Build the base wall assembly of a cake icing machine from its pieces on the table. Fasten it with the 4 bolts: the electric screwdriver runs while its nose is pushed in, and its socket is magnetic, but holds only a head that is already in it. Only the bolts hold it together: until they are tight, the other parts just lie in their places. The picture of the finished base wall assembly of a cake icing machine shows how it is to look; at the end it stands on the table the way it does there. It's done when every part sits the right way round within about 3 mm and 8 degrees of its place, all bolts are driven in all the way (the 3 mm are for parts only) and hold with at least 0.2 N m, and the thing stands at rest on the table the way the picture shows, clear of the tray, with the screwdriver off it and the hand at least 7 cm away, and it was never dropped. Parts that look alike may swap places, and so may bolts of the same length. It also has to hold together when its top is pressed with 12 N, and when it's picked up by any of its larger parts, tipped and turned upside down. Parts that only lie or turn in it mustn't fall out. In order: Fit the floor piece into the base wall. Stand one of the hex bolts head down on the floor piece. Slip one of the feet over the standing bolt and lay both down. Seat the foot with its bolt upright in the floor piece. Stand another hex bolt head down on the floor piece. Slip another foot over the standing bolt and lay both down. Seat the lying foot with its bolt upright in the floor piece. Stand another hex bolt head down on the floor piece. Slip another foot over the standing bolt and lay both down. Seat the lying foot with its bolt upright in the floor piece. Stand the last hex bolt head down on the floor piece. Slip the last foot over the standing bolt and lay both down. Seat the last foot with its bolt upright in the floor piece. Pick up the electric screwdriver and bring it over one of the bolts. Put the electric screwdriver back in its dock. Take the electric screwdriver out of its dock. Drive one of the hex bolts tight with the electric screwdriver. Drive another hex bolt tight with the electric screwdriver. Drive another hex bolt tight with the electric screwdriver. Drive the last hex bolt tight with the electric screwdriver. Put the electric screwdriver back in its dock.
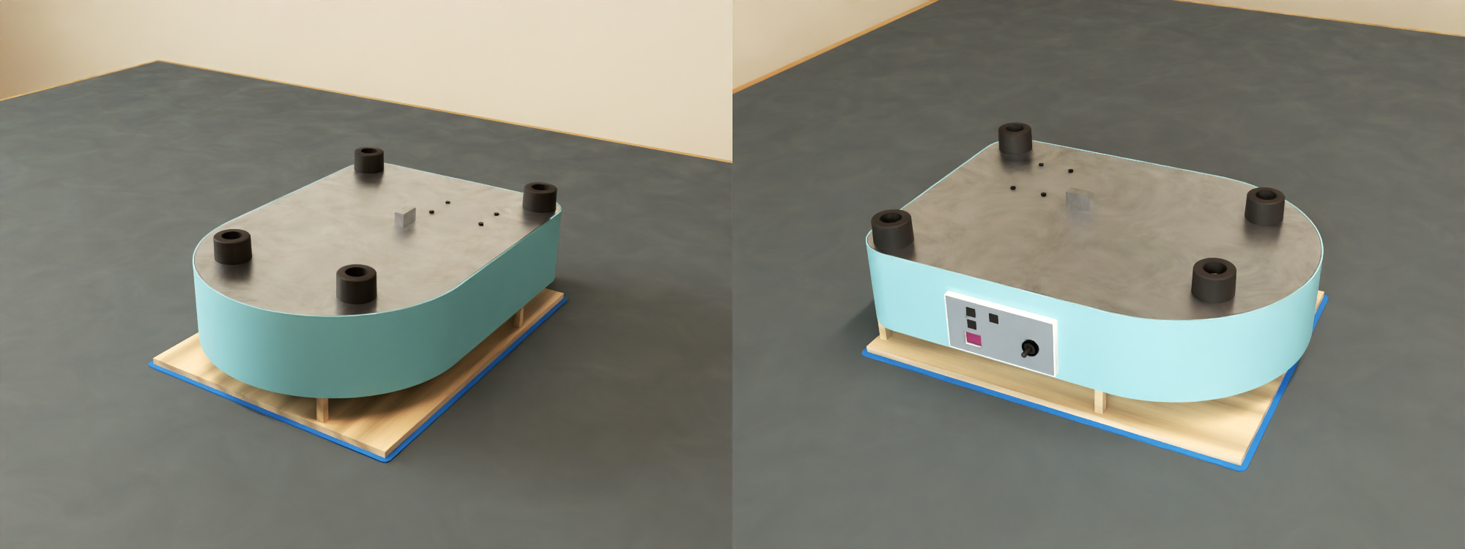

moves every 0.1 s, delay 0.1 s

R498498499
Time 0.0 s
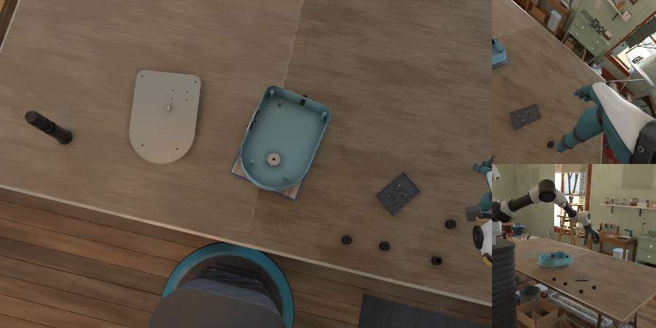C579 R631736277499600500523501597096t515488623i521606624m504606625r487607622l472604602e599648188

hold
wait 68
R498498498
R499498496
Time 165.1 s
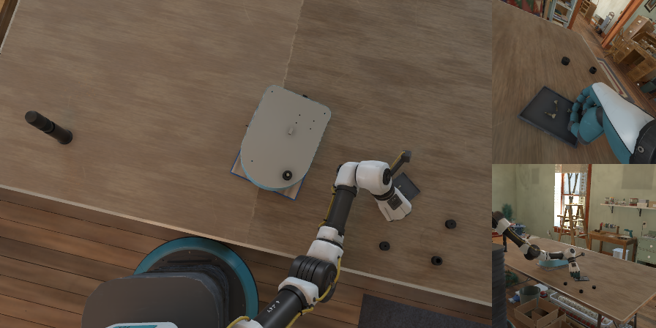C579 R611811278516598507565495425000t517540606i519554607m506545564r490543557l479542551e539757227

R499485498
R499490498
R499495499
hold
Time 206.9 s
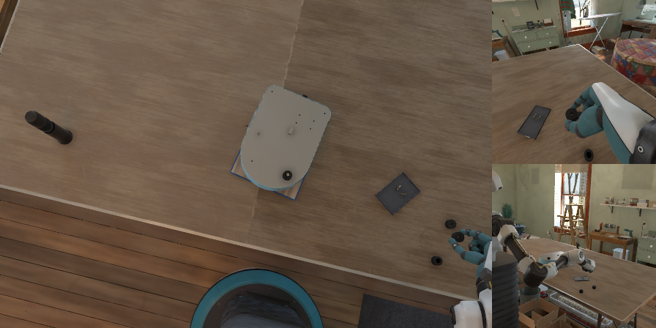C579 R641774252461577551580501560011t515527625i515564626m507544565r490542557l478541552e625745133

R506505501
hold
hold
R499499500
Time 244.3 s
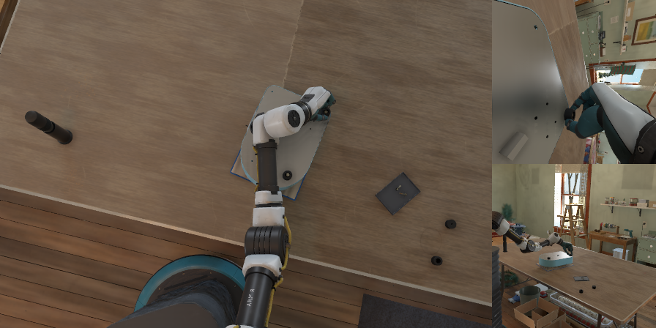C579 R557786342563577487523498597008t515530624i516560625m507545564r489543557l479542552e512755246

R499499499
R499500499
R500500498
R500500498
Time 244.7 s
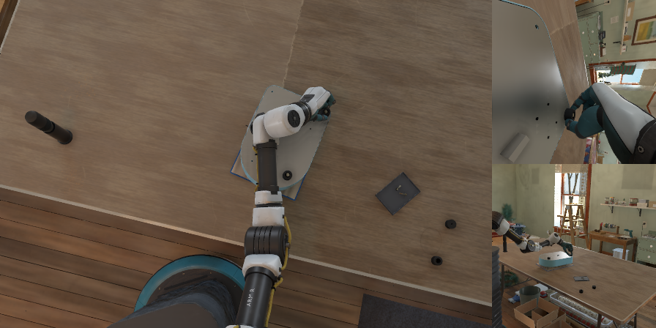C579 R557787342563577487523498597008t515530624i516560625m507545564r489543557l479542552e512755246

R500500498
R499501498
hold
R500498499
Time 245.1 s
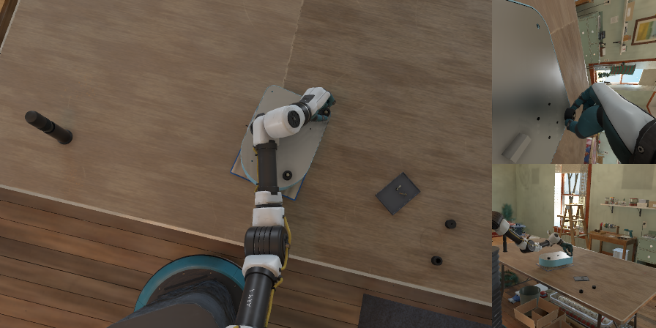C579 R558787342563577487523497597008t515530624i516560625m507545564r489543557l479542552e512755246

hold
hold
R499498498
hold
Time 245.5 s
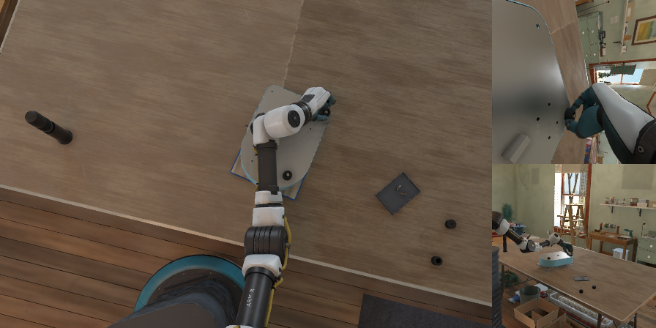C579 R558787342563577487523498597008t515529624i516560625m507545564r489543557l479542552e512755246

hold
Rt500504499i500496499
Rt500501500i500499500
Rt500498500i500502500
Rt500496500i500504500
Rt500493500i500508500m500500501r500500501l500500501
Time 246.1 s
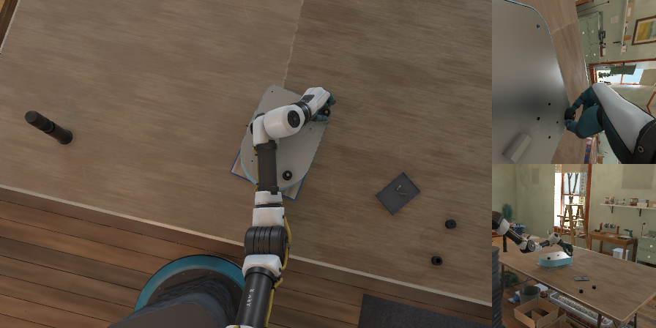C579 R557787342563577487523498597009t515529624i515561626m507545564r489543557l479542552e512755246

Rt500491500i500511500m500499505r500500503l500500503
Rt501491500m500499507r501498506l500499503
Rt501492500m500499507r500499504l500498505
Rm500500505r500499505l500498505
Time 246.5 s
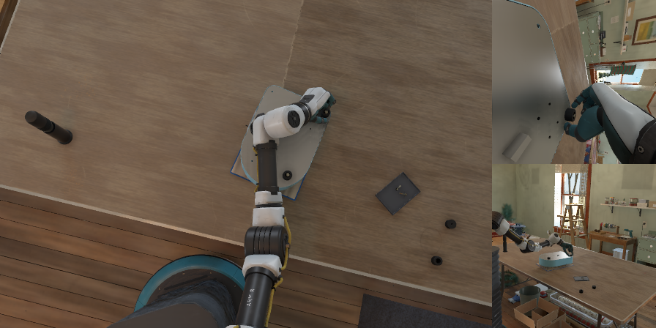C579 R558788342563577487523498597022t515520624i516572625m507544569r490542560l479541554e512755246

Rr500499504
hold
Rt500499501
Rt500500501
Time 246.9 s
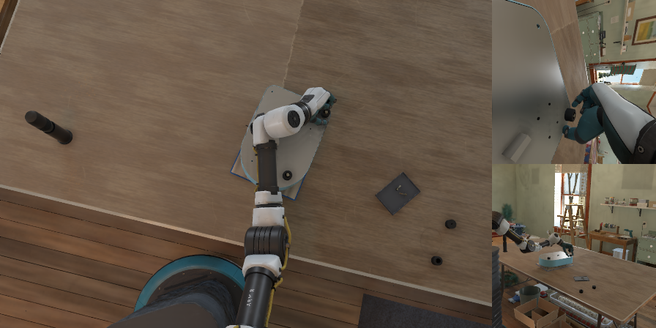C579 R557787342563577487523498597028t515515624i516574625m507544574r490540566l479539559e512755246

Rt501501501
Rt501502500
Rt501502500
Rt501503500
hold
Rt501503500
hold
hold
hold
Rt501502499
hold
hold
Rt501500500
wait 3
Rt501499500
hold
hold
Rt501499501
hold
Rt501499501
hold
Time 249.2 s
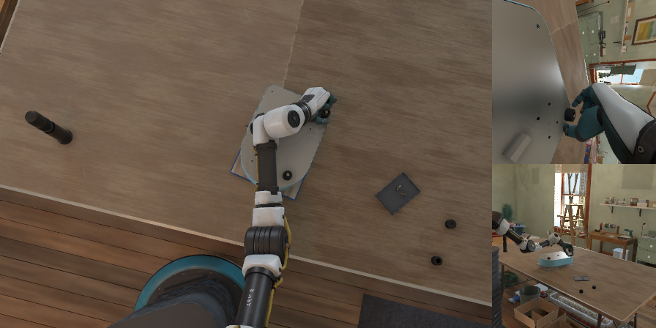C579 R557787342563577487523498597025t515518625i516574625m507544574r490540566l479539559e512755246

Rt501498500
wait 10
Rt501500500
hold
hold
hold
hold
hold
hold
hold
hold
Rt501500499
hold
hold
hold
hold
Rt501500501
hold
hold
hold
hold
Rt501500500
hold
hold
hold
hold
hold
Rt500499500i500501500
Rt500494501i499508501
Rt500483501i499519501
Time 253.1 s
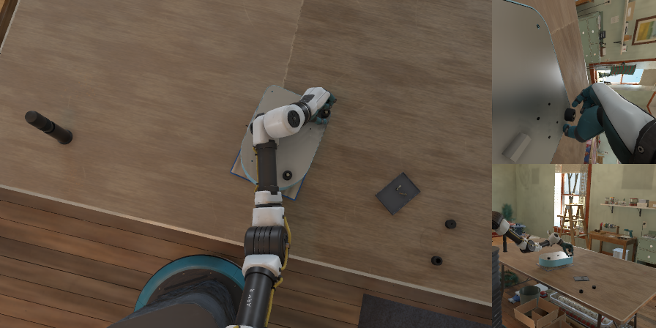C579 R557787342563577487523498597025t515518624i516574625m507544574r490540566l479539559e512755246

Rt501478501i500524500
Rt501477498i501521498
Rt501484497i501514497
Rt500491497
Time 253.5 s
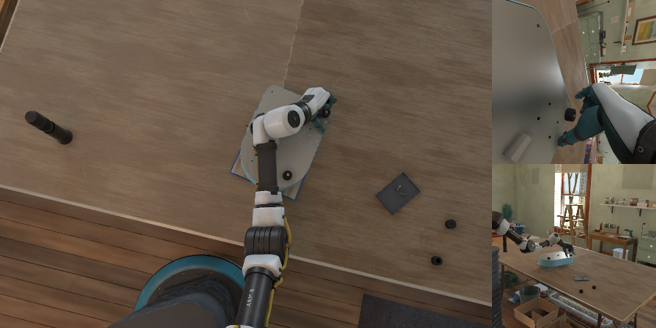C579 R558788342563577487523498597063t515494625i515601625m507544574r490540566l479539559e512755246

Rt500496499
hold
hold
hold
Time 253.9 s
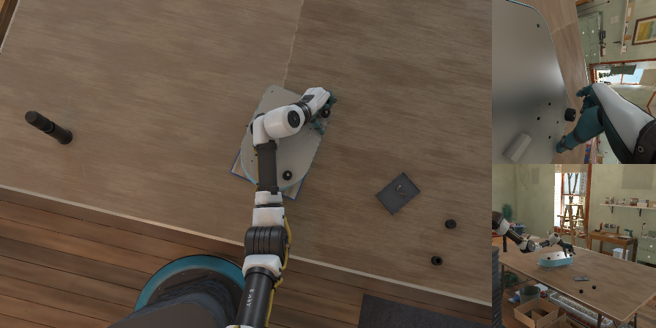C579 R558788342563577487523498597072t515488623i516606624m507544574r490540566l479539559e512755246

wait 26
R500493498t500510502i500490502
R500484498t500511502i500488502
R504478497498499502500t500512501i500487501
R512478495494497506500t500509498i500489493
